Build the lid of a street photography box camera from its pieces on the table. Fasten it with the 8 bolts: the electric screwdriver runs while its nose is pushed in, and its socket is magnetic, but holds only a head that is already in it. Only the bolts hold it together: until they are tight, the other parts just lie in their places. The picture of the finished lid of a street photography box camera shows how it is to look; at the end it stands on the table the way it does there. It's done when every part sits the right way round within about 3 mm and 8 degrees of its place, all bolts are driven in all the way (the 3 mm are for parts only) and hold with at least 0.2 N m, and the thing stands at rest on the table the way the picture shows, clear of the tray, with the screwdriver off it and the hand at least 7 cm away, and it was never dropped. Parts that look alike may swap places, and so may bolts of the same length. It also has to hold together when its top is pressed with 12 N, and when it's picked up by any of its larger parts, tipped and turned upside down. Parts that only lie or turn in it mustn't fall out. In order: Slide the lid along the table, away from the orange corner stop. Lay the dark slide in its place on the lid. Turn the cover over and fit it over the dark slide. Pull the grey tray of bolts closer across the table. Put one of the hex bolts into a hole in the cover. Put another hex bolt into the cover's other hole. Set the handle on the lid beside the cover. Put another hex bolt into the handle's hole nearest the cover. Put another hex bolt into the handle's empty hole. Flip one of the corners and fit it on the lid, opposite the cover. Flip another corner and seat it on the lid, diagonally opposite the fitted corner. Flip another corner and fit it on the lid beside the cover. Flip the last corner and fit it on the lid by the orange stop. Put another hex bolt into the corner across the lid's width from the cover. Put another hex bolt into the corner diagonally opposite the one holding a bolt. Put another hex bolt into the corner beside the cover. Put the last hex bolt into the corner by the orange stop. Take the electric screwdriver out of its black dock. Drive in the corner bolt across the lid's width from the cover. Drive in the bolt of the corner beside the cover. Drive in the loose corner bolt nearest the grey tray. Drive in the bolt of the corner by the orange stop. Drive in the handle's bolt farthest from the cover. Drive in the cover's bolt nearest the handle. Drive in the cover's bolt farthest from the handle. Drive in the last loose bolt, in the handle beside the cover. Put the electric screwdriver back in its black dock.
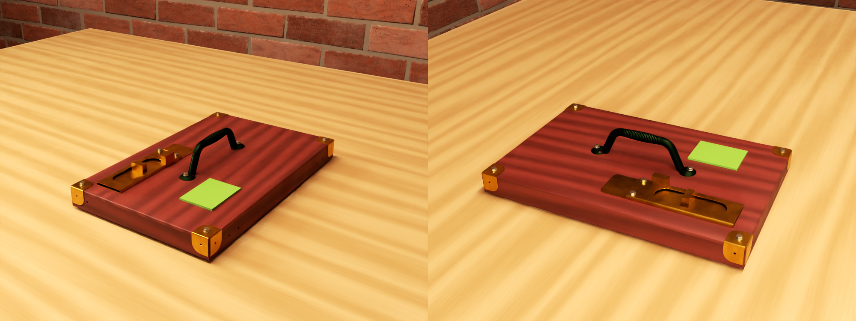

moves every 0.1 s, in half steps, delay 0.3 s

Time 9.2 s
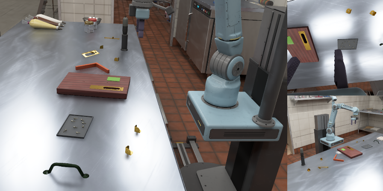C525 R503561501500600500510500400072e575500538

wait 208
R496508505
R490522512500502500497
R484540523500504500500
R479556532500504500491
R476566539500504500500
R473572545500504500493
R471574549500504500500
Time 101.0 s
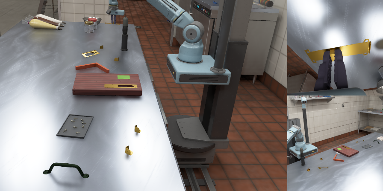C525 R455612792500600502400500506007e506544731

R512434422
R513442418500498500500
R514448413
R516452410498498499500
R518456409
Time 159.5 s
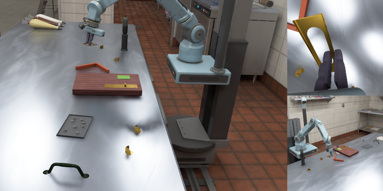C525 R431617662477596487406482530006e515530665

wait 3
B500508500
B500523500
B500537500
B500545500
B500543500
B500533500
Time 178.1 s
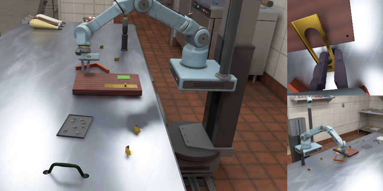C525 R436638603506592460401501489013e502551639

R500490484527500504516
R502488478532500505500
R503490477535500505513
R502488476535500505500
R502486476535500505504
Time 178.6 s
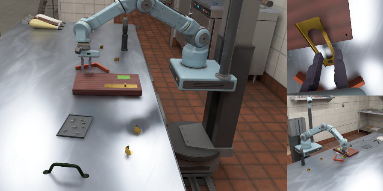C525 R436634602504596474401501489030e506550633

R503488477535500505500
R503488477535500505500
R502488478530502504500
R501490483526502503500
R500492490523500503500
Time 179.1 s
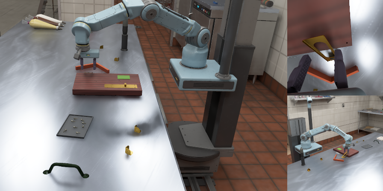C525 R437630596500600506401501489047e511557618

R502496488520498504500
R500496490516500503500
R501496493514500501500
R501496496513500503500
R501498496512500502500
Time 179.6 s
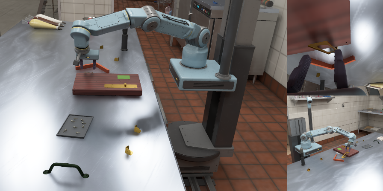C525 R437627591497595530401500489047e512568610

R500500497
hold
hold
hold
hold
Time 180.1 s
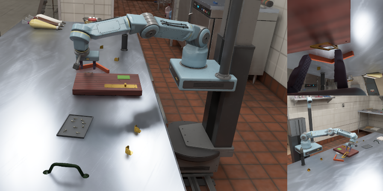C525 R437627590496592540401500489047e511575608

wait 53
R500504500502498501500
R503512500503496503500
R507516498503494503500
R507518498502492504500
R507518498500494503500
R507514501502496501500
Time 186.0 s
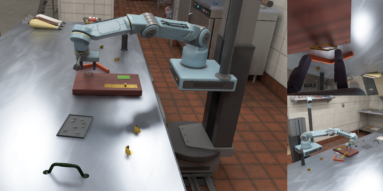C525 R437628590494591541401499488047e512574607

R504508501
hold
hold
R500500500499500502486
hold
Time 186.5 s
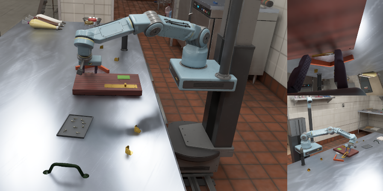C525 R439632590491590542401498483047e515571604

hold
hold
hold
R500500500501500498494
hold
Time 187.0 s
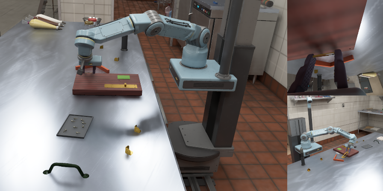C525 R439632589490590541402497483038e516571604

R499500502500500500500
hold
hold
hold
hold
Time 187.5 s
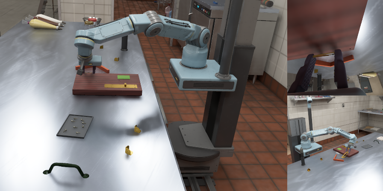C525 R439632589490590542401497483037e516571604

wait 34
R501488498
R501472498
R501458498497500500500
R502454501496500499500
R509452508487500497500
R521456515475500495500
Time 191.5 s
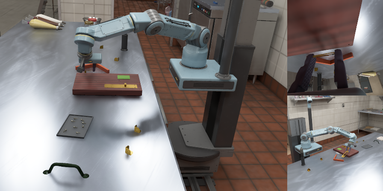C525 R439628589490591541402497483037e516570605

R532462524467500493500
R540468527465500492500
R544472531465500492500
R547474531464500494500
R548476533464502494500
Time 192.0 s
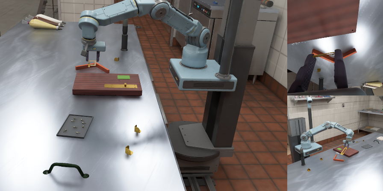C525 R444617593494597522401497483037e521552610

R549478535465500492500
R549482538464500491500
R548484539464500491500
R548486536465500492500
R548486536464500494500
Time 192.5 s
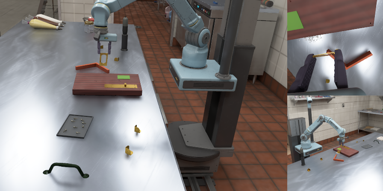C525 R458610602499599488401497485037e529528627

R549490538464500494500
R549492538465498492500
R548494536464498491500
R543494535462498493500
R543498535462500493500
